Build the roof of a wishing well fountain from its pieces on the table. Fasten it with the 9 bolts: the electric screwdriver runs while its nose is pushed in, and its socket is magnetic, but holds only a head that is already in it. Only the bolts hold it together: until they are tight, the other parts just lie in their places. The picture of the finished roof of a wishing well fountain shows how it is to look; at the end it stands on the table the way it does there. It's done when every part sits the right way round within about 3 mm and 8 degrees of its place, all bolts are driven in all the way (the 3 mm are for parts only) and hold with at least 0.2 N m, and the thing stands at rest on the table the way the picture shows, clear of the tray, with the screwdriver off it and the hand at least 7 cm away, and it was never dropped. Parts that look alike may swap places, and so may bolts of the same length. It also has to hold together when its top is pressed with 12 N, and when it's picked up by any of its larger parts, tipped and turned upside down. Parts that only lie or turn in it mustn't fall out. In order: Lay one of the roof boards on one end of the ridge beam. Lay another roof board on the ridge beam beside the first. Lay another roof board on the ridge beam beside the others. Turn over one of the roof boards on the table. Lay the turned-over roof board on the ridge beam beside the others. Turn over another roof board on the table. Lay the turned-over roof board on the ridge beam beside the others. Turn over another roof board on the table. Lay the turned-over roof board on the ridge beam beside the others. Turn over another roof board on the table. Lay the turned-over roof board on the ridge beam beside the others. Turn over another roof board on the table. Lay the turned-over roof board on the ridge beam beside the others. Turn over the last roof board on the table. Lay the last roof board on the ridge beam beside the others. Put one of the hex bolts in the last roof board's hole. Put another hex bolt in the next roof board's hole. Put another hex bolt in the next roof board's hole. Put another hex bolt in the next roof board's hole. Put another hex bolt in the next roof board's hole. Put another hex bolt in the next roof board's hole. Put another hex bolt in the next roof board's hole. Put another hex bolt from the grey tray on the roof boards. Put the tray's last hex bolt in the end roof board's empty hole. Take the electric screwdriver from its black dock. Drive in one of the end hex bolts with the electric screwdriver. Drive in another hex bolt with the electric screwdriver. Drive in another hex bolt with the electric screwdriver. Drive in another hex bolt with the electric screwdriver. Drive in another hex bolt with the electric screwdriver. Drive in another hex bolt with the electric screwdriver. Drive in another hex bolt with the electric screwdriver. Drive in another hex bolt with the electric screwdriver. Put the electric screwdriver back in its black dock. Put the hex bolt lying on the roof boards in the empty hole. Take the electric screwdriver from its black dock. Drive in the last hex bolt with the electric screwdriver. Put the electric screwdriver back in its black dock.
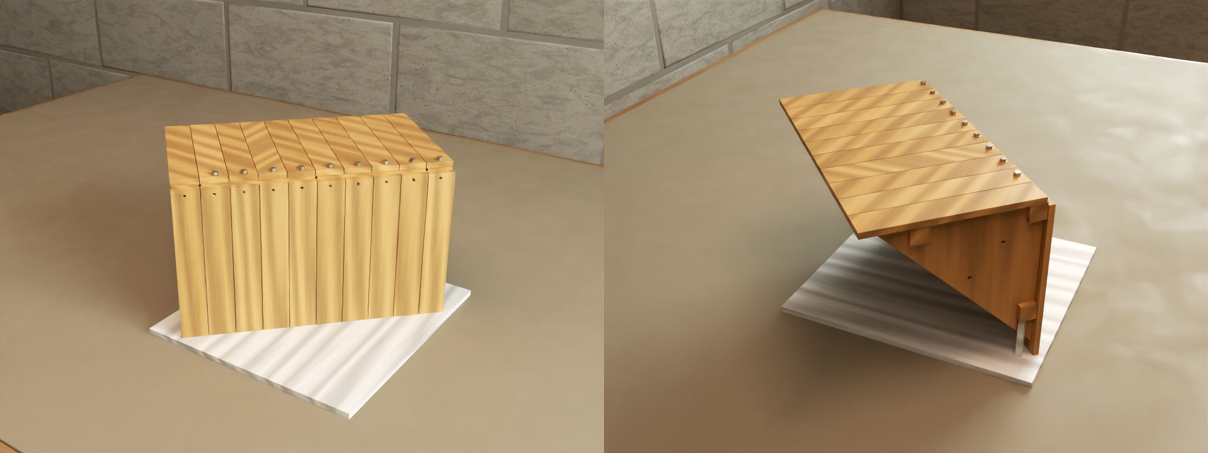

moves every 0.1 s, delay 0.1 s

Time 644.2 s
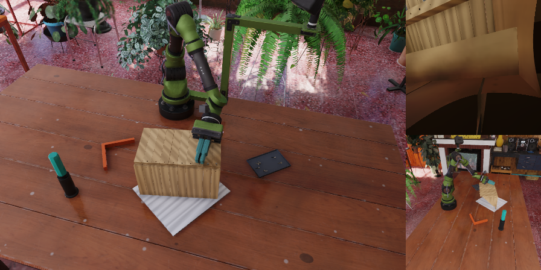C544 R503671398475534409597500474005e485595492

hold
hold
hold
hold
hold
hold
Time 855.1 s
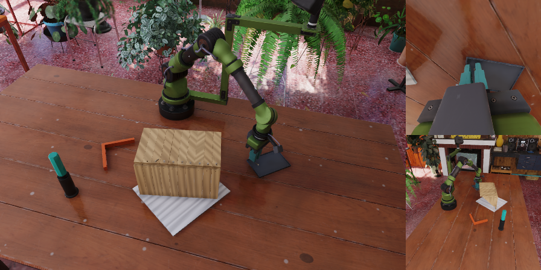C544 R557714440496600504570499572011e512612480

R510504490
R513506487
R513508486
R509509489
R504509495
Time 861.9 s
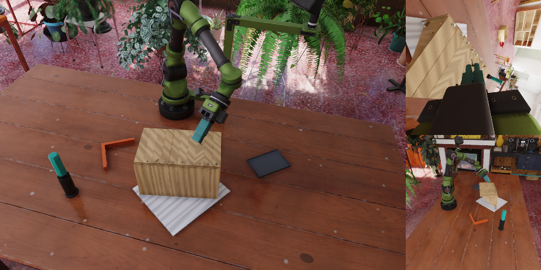C544 R496664412451564441479425437006e485591503

R467501491512479527500
R465501491513480528500
R466501492514481529500
R466501492514482529500
R467502492514483530500
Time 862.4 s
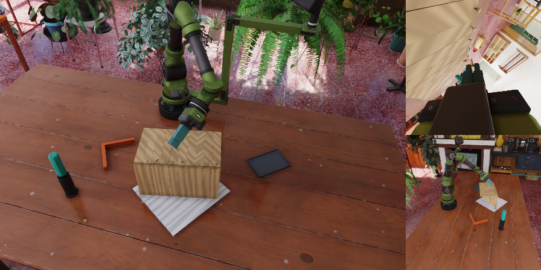C544 R478664407445550433543448426006e483591502

R468503491514484529500
R471504492513487526500
R475506494511490522500
R482507496507493516500
R489508497504496510500
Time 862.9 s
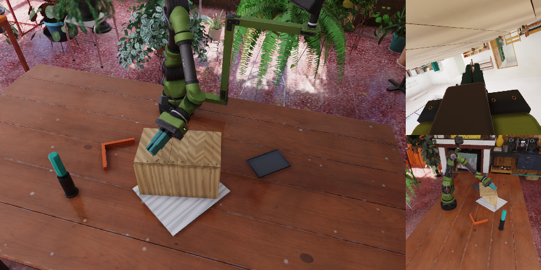C544 R463666402441536428576493435006e482592497

R495508499502498505500
R499508500
hold
hold
hold
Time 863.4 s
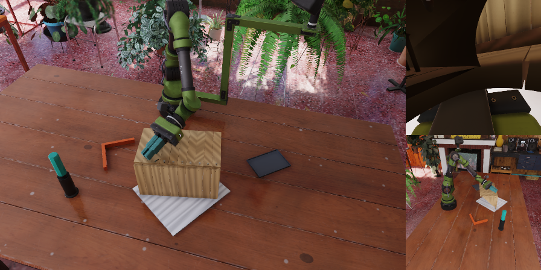C544 R461670401441534427578500437006e483593495

hold
hold
hold
hold
hold
hold
hold
R500501499
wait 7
R499500500
hold
hold
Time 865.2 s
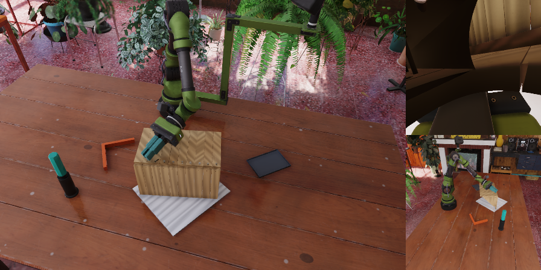C544 R461670401441534427578500437006e483593494

hold
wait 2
R500502500
R500504499
R500504499
R500502500
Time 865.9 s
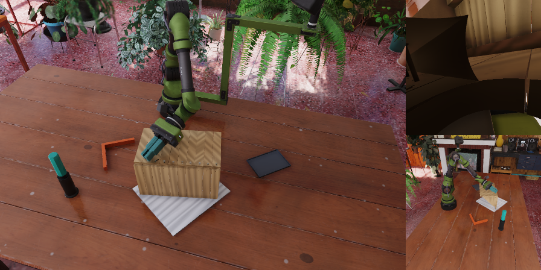C544 R461671401441534427578500437006e483594493

hold
hold
hold
hold
hold
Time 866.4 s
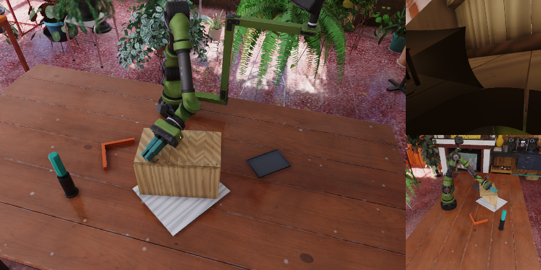C544 R461671401441534427578500437006e483594493

hold
hold
hold
hold
hold
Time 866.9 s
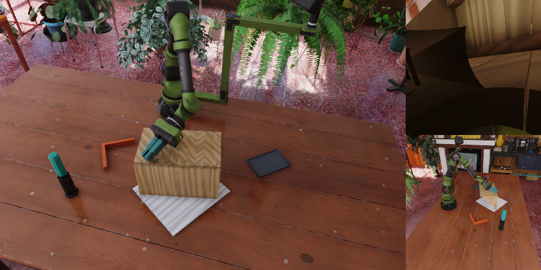C544 R461671401441534427578500437006e483594493

hold
hold
hold
hold
hold
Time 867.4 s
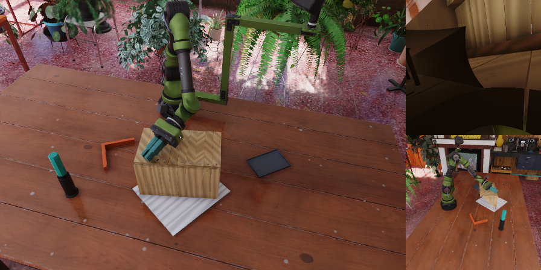C544 R461671401441534427578500437006e483594493

hold
hold
hold
hold
hold
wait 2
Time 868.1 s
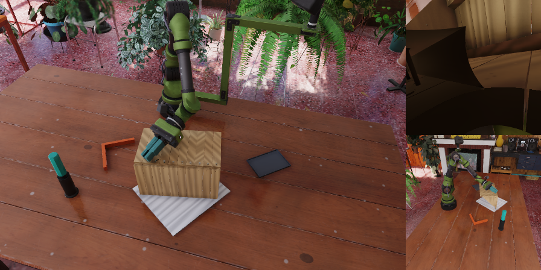C544 R461671401441534427578500437006e483594493

hold
hold
hold
hold
hold
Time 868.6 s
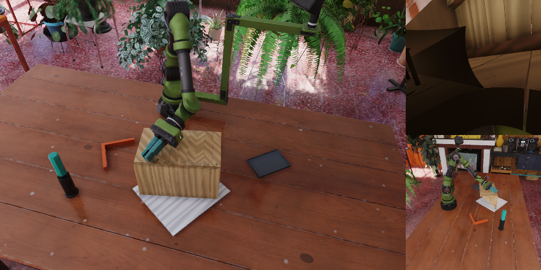C544 R461671401441534427578500437006e483594493

hold
hold
hold
hold
hold
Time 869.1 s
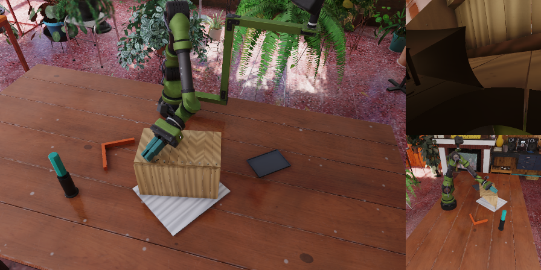C544 R461671401441534427578500437006e483594493

hold
hold
hold
hold
hold
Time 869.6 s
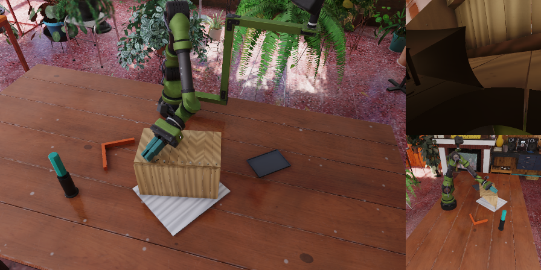C544 R461671401441534427578500437006e483594493

hold
hold
hold
hold
hold
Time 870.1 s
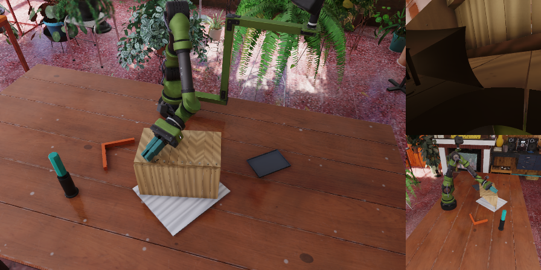C544 R461671401441534427578500437006e483594493

hold
hold
R500501500
R500501500500500500515
R500501500500500500505
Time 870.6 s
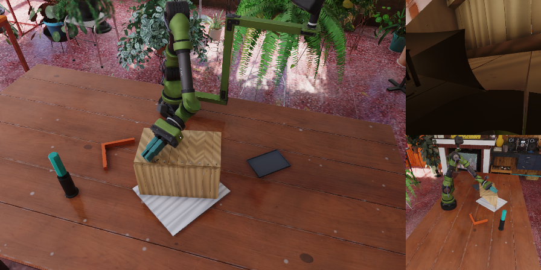C544 R461671401441534427578500437006e483594493

hold
hold
hold
hold
R498496500499501498500
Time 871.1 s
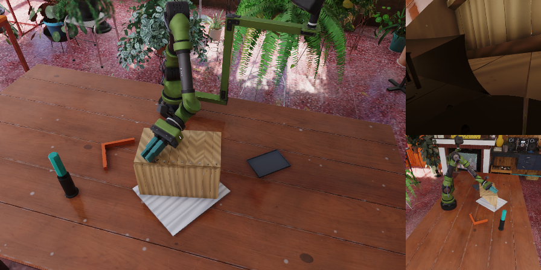C544 R461672401441534427578499437011e483594493

R494489501497502494500
R488485501494505487505
R481488502491509479500
R476492503488513473509
R473495503487515470500
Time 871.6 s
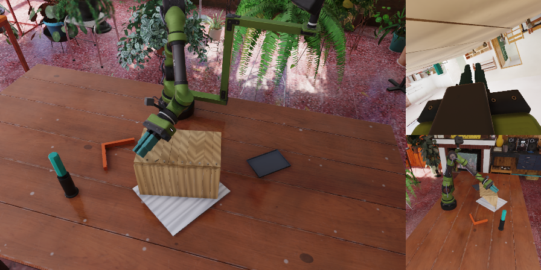C544 R453666401443543430564469429011e479591500

R473497502486516469512
R472498502486518470500
R472500503488519471504
R472500504488520471500
R473499504488521471504
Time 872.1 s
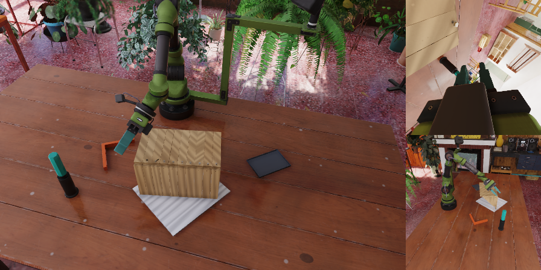C544 R438665402450560437508431428027e474590504

R472498504489522472500
R472499503490523473504
R473500503491524474500
R474500503492526474504
R473499504492527474500
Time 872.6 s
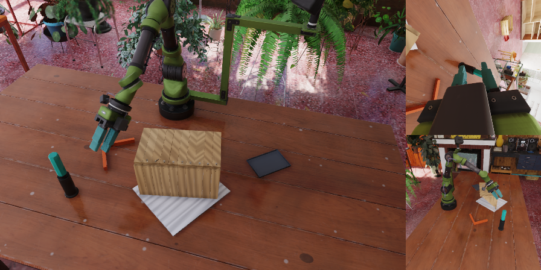C544 R423665403458574447443433452039e469591501

R473499504492527475503
R473499503493528477500
R473500502494529478504
R473500503494530478500
R472499504495530479504
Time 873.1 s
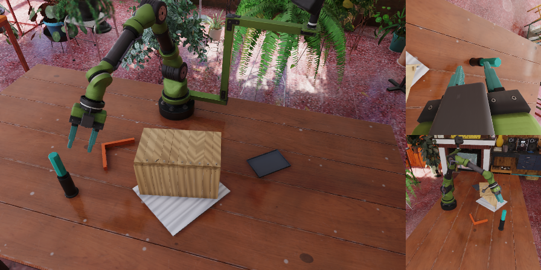C544 R406664404470586459405470506050e461595494

R472499504496531480500
R474500503497531481503
R476501503498528484500
R480503502499523488500
R486505501500516492500
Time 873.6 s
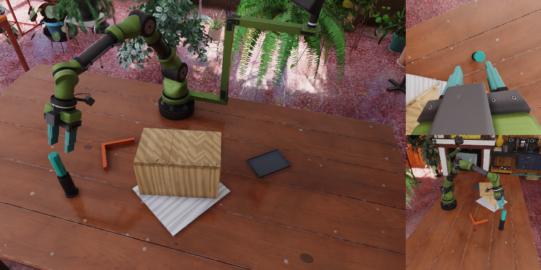C544 R394665404480593470415498553053e452602484

R492505501500510495500
R497503501
R499501500500501500504
R500500500500500500500
hold
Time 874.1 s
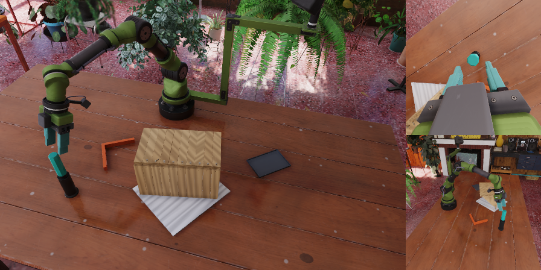C544 R392666404481594472419501558053e451604482

hold
R500500500500500500504
R500500500500500500504
R500500500500500500504
R500500500500500500497
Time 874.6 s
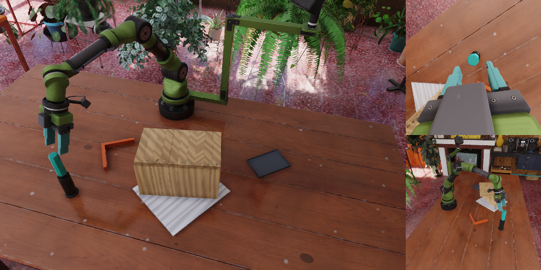C544 R392666404481594472419501558057e451604482

hold
hold
hold
hold
hold
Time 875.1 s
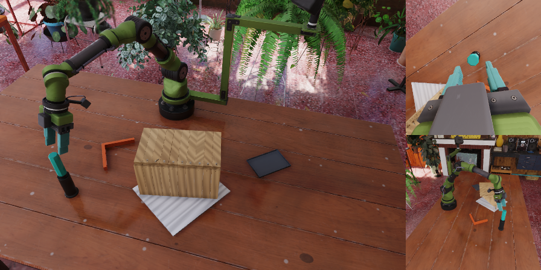C544 R392666404481594472419501558054e451604482

hold
hold
hold
hold
R500501499500500500496
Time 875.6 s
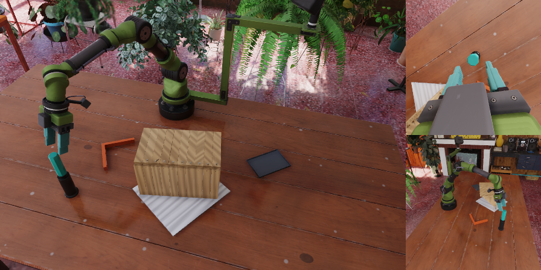C544 R392666404481594472419501558054e451604482

R498509497500505500500
R495520495500511500494
R492528493500512500504
R491532492500509500500
R492531492
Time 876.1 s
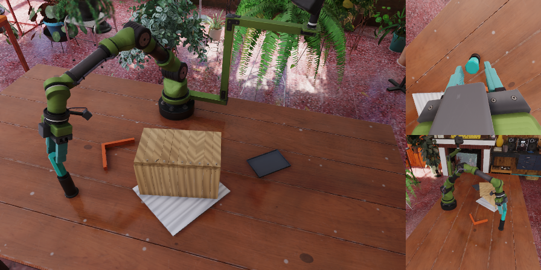C544 R390677401477594475428501570048e450609476

R493528493
R494522494
R495518495
R497511496
hold
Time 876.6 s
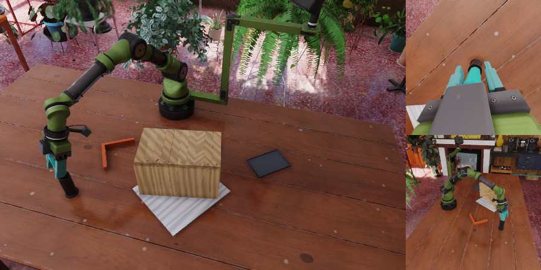C544 R387688398477594475429501570048e446614472

hold
R500499501500500500460
R500500501500500500460
R500500500500500500460
hold
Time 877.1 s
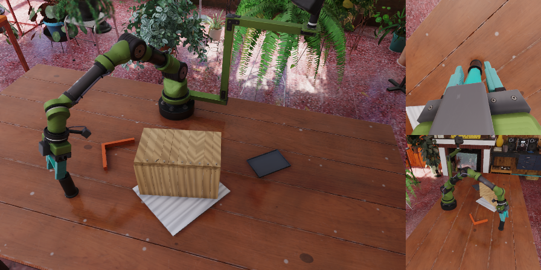C544 R387688398477594475429501570037e446614472

R500500500500500500463
hold
hold
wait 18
R500497500
R500487500
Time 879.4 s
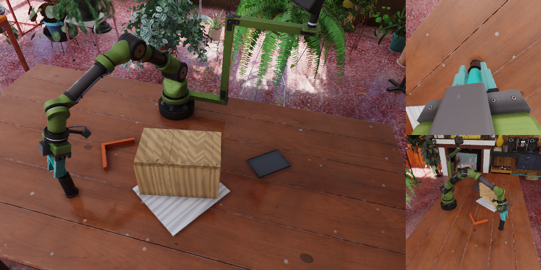C544 R387688398477594475429501570032e446614472

R500472500
R501459499
R501453499
R500455499
R501461499
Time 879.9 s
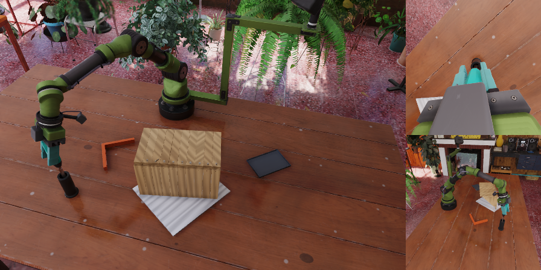C544 R387666398477594475429501570032e448611474

R506469499500499500500
R514474499500496500500
R527479498501492500500
R538481497501489500500
R545483495501488499500
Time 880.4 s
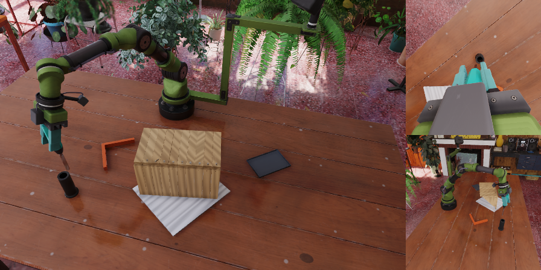C544 R398654397479594473421500562032e453606477

R548484495501487499500
R549485496501486499500
R549484496500486499500
R549484496500487499500
R549485497500487500500
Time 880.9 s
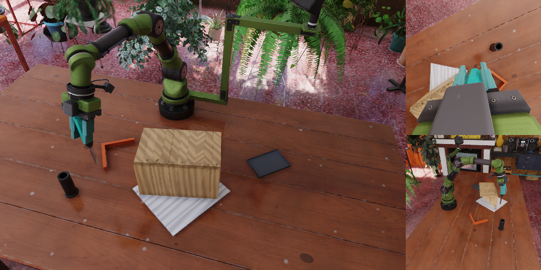C544 R425646397488595470408501540032e463599485

R548485496500486500500
R547484495500486500500
R546485496499487500500
R545486497499487500500
R541489497499488500500
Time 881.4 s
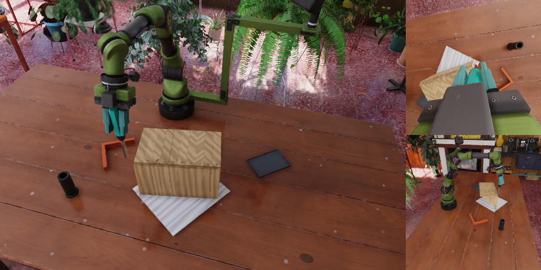C544 R450638396495594467401501516032e469595490

R536492497499490500500
R525500498500493500500
R515505499500496499500
R506505500
hold
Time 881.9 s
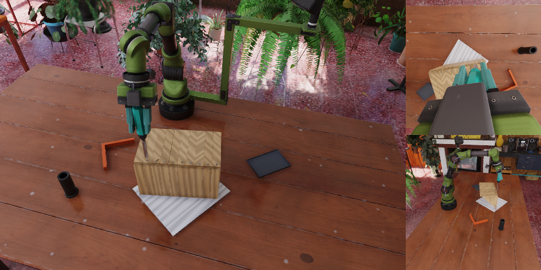C544 R462638396500594466400501505032e472594492

hold
R500499500
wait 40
R500501502
R500504505500499501500
R500507506
R500508505501500500500
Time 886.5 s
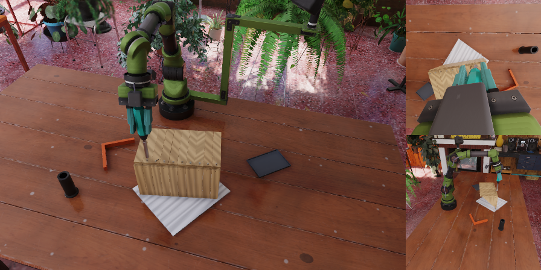C544 R462640397499594466400501504032e472593494

R500507503
R500505501
R500504500
R500504500
R500503500
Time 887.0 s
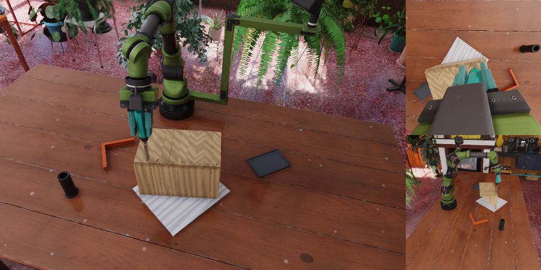C544 R462644398499594466400501504032e472593494

R500502500
hold
R500500500
hold
R500501500
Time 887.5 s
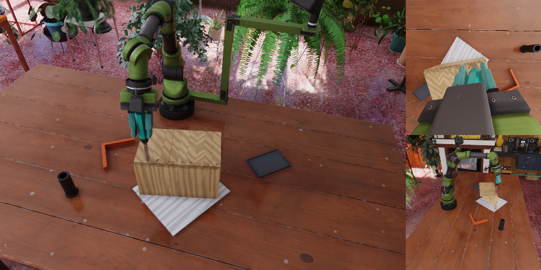C544 R462644398499594466400501504032e472593494

R500502500
R500503500
R500504500
R500505500
R500506500
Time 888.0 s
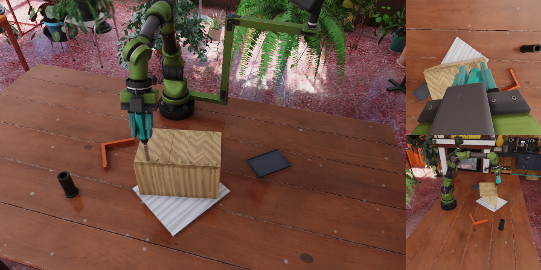C544 R462644398499594466400501504032e472593495

R500507499
hold
hold
hold
hold
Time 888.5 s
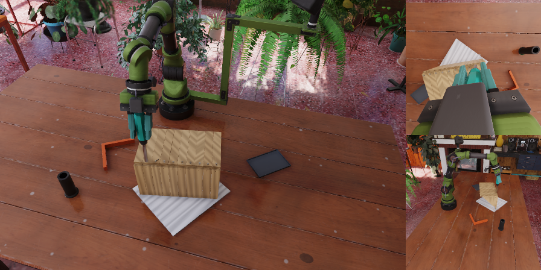C544 R462645398498594465400499504032e472593495

R502507501
R502507501
hold
hold
hold
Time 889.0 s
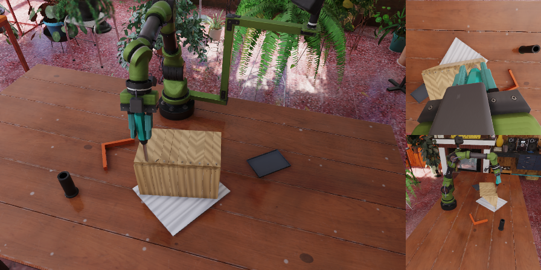C544 R462645398498594466400499504032e472593495

hold
hold
hold
R502506500
hold
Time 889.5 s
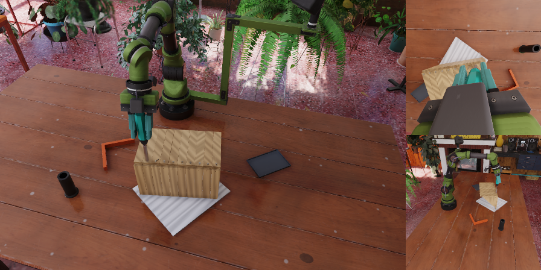C544 R462646398498594466400500504032e472593495

hold
hold
hold
hold
R501505499
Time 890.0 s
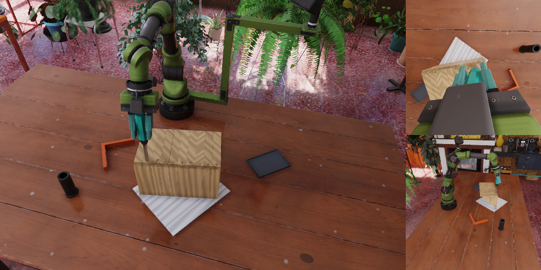C544 R462646398498594466400499504032e472593495

R500505499
hold
hold
hold
R501505499
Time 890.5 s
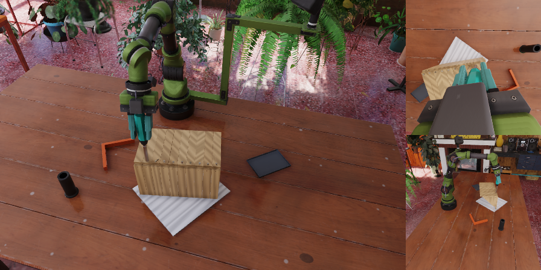C544 R462646398499594467400500504032e472593494

hold
hold
hold
R501505499
hold
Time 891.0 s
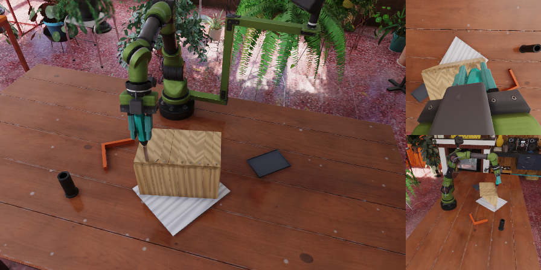C544 R462646398499594467400500504032e472593494

hold
hold
hold
R502505500
hold
